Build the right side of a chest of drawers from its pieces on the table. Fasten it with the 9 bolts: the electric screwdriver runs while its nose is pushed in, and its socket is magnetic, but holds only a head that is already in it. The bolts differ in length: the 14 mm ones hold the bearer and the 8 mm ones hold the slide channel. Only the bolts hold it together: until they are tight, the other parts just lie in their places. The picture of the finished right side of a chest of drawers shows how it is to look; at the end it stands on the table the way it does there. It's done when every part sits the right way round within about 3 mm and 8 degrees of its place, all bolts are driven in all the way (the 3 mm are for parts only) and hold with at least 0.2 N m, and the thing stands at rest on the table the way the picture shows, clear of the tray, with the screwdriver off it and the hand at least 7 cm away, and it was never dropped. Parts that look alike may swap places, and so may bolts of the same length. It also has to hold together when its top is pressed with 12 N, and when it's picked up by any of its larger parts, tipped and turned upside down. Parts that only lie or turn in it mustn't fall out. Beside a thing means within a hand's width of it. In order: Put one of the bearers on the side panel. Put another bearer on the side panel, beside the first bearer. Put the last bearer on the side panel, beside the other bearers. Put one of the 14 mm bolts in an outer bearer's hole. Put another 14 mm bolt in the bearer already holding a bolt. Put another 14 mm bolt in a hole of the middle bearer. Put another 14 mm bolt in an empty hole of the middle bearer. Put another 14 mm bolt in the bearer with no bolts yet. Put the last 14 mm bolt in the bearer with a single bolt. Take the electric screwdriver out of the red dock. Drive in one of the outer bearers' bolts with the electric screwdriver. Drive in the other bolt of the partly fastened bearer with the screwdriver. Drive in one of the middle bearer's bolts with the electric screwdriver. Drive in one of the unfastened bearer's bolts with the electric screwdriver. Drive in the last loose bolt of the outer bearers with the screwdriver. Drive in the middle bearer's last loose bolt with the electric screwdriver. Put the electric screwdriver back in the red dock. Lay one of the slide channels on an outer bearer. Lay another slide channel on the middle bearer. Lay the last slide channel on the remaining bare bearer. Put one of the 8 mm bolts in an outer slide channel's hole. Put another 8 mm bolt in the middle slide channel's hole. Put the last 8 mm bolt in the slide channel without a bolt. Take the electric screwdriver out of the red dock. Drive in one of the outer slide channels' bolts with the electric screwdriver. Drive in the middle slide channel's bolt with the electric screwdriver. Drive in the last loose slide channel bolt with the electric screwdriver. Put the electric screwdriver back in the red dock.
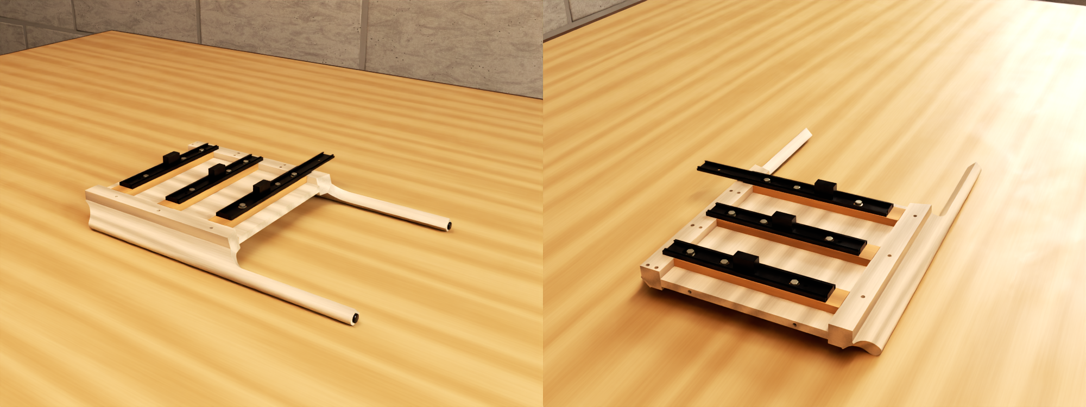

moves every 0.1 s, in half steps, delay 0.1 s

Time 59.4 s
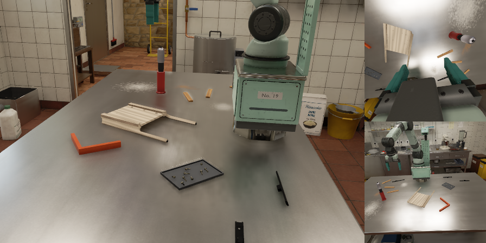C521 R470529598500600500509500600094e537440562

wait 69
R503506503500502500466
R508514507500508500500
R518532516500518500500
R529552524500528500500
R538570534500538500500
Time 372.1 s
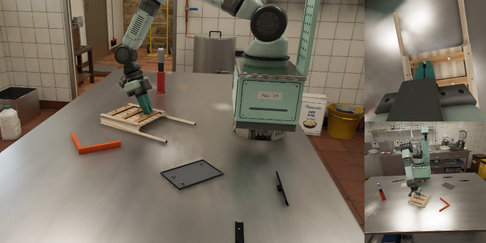C521 R471608548538590478449500414006e493487566

hold
hold
R502492501
R501478503
R498458516502506501500
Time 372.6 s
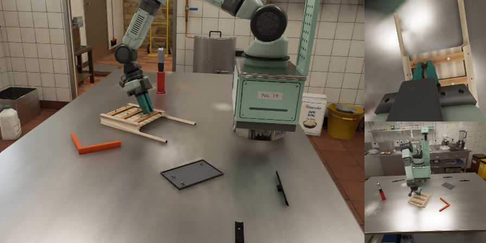C521 R471607548538590478449500414013e493486566

R494442536506514502500
R494434560509524504500
R493436577510532506500
R492440585510534506500
R493440590511534504540
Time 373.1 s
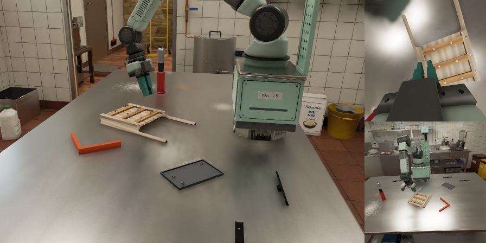C521 R470592562530593477434503425013e501474570

R493440594513536505540
R494442597513536505540e535464514
R495444599513536505539
R499446596511536504500
R502448600511536504500
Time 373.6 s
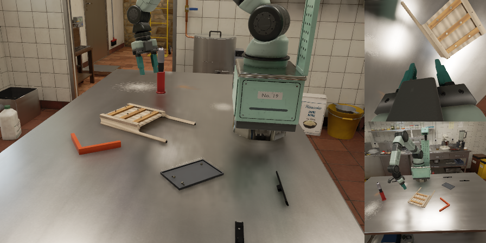C521 R468576587518596480413506451057e511464576

R503452600513536505500
R505456603513536505500
R504462598513536505500
R508464600513536505500
R510462601514538503500
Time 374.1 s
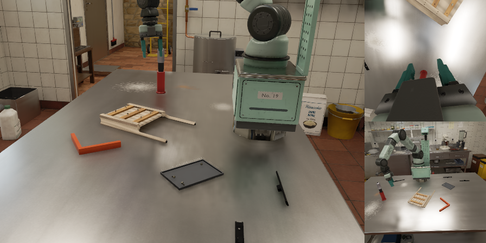C521 R469565611509599486402506480060e518460581

R515462605512538503500e509504516
R514466600511536504500
R518472597511536504500
R518476591512534503500
R513482570510526502500
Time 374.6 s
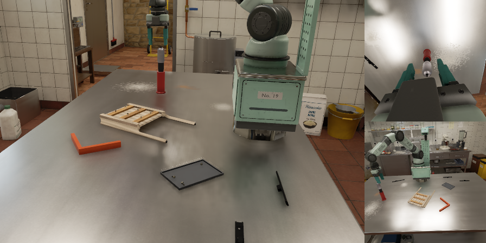C521 R473556640502600496402502518060e521461587

R510488545508516501500
R505494526504508501500
hold
hold
hold
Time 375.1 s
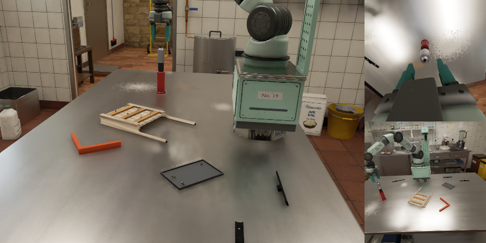C521 R474553649500600500404500528060e522463590

hold
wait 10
R502504501500500500495
R502514501
R502532501
R500552500500500500497
